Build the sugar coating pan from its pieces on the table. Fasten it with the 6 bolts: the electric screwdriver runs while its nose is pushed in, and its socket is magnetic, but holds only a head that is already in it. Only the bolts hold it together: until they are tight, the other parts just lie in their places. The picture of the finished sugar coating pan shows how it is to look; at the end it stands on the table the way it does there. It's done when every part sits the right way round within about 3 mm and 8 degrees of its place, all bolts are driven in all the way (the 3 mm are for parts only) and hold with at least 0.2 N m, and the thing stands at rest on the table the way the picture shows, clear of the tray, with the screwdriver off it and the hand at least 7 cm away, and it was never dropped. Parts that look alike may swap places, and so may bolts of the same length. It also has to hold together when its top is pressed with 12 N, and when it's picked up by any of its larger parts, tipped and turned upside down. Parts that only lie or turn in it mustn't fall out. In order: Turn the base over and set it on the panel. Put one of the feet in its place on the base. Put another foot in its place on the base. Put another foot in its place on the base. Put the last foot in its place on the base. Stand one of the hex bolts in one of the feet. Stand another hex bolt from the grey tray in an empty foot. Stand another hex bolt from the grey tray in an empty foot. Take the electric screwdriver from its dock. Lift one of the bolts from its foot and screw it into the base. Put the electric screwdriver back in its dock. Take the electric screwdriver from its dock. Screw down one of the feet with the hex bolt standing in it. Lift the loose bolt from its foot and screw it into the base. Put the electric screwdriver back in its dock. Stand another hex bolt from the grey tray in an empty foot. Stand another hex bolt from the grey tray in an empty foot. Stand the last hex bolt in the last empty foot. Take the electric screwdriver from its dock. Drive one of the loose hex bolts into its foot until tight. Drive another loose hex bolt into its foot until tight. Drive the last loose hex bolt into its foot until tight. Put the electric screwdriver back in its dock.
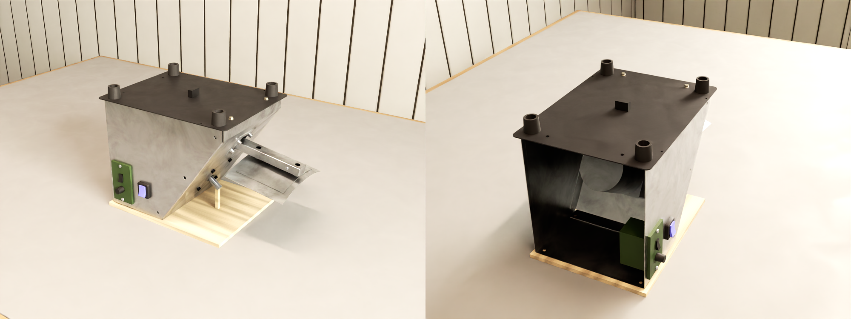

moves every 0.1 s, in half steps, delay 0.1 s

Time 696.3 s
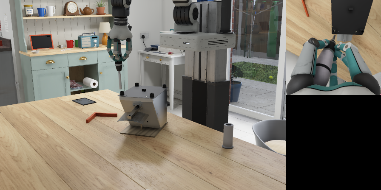C515 R474554621494599511527512405017t500468649i515497645m506505640r495509641l483503645e527441688

Rm490494493
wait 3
Rm489494493
hold
Ri486501492m491490491l526481487
hold
Ri487499494m491494494l525480488
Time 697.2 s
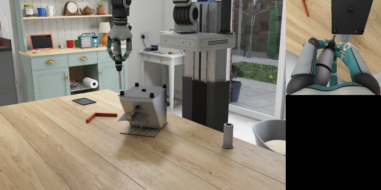C515 R474554621494599511527512405017t500468649i515497645m505505640r495509641l483503645e527441688

R503498507i488499494
R510502521501500503500m490494493
R513506531499500504500
R512508525499500504500
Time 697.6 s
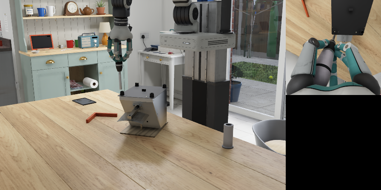C515 R475555623493599511527513405017t500468649i515497646m506505640r495509641l483503645e528440689

R509508516
R504504508i486501492m491490491l526481487
Ri487499493m491494493l525480488
hold
